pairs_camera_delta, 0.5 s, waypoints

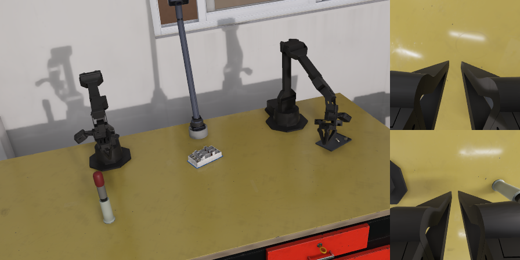R -360 111 1734, 10 87 48, 27 45 -85, 9. L 584 56 1853, -8 100 2, -35 -5 94, 17. Camera 1095, -10 -87 -49

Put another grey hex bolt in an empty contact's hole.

R: position x=+0 y=+0 z=+0 | L: position x=+52 y=-27 z=+59 rotation rx=+0.3 ry=-33.2 rz=-7.7 grip=+4
